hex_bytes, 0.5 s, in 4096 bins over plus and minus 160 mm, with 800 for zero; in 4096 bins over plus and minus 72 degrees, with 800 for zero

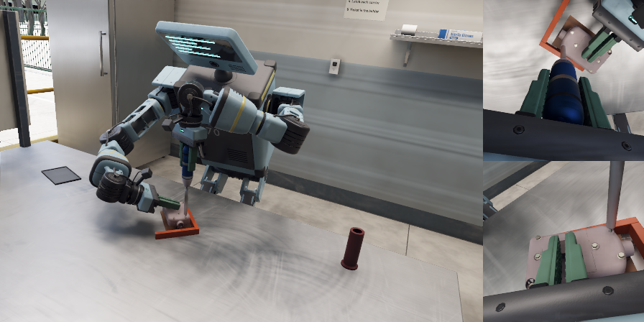R -162 551 1021, 87 37 33, 35 -1 -94, 7. L -123 388 974, -1 100 -1, -66 0 75, 33. Base. Camera 603, 3 35 94, 100 -10 0

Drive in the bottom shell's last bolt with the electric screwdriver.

800800800800800800FFD7FC803830800800800FFA800800800
